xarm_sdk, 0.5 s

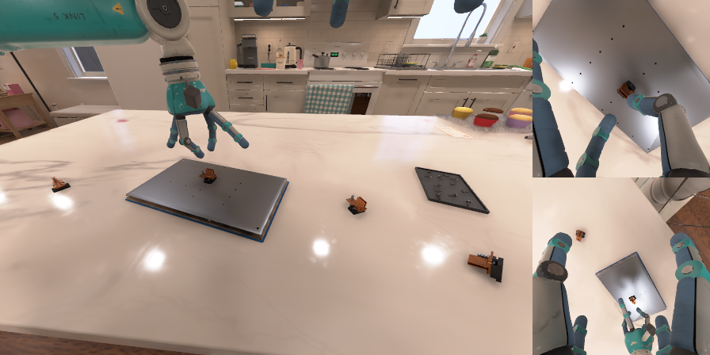R 352 -48 294, 0 0 -100, 0 100 0, 126, tips 0 -73 123, 72 0 123, 0 72 123, -72 0 123. L 500 165 95, -4 -12 -99, -97 25 1, 22, tips 0 17 123, 96 0 109, 0 -17 123, -92 0 112. Base. Camera 166 7 255, 83 7 -56, 8 -100 0
right.set_servo_cartesian([351.6, -48.0, 293.8, 179.9, 0.0, 179.9])
right.set_gripper_position(850)
right.move_thumb(0.0, -72.5, 123.2)
right.move_index(72.4, 0.0, 123.3)
right.move_middle(0.0, 72.4, 123.3)
right.move_ring(-72.4, 0.0, 123.3)
left.set_servo_cartesian([499.6, 165.1, 95.4, 179.4, -7.3, -104.3])
left.set_gripper_position(145)
left.move_thumb(0.0, 17.4, 123.1)
left.move_index(95.8, 0.0, 108.7)
left.move_middle(0.0, -17.5, 123.4)
left.move_ring(-92.4, 0.0, 111.9)
base.move(0.0, 0.0, 0.0)

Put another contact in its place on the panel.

right.set_servo_cartesian([351.6, -48.0, 293.7, 179.9, 0.0, 179.9])
right.move_index(81.9, 0.0, 118.7)
right.move_ring(-81.9, 0.0, 118.7)
left.set_servo_cartesian([499.6, 165.2, 99.4, 179.3, -7.3, -104.3])
left.set_gripper_position(143)
left.move_thumb(0.0, 17.2, 123.1)
left.move_index(95.9, 0.0, 108.6)
left.move_middle(0.0, -17.6, 123.3)
left.move_ring(-95.6, 0.0, 108.8)
